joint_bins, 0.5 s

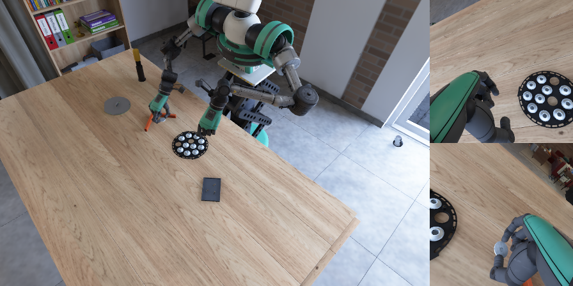R joints 50 31 -57 104 25 -74 55, 536 -43 819, 0 10 -99, 100 10 1, 14, tips 17 26 107, 18 67 108, 7 45 65, -10 42 57, -22 41 52. L joints 57 63 -45 118 61 -86 64, 485 230 926, -19 -22 -96, -93 -26 25, 27, tips 17 -18 107, 16 -76 107, 6 -44 74, -10 -41 66, -21 -39 60. Torso joints 231. Base. Camera 1023 848 1774, -46 -48 -75, -73 68 1

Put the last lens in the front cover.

103 153 159 146 168 173 145 0 128 128 128 128 128 128 128 128 128 128 128 128 128 128 128 128 99 133 92 166 118 149 70 128 128 128 128 128 128 128 128 128 128 128 128 128 128 128 128 128 128 128
